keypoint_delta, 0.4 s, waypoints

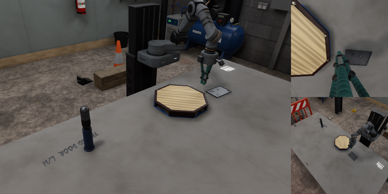R 392 632 1243, -1 100 0, 9 0 100, 8. Base. Camera 715, 2 52 85, 100 -4 0

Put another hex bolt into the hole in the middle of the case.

R556504489525501501482501498
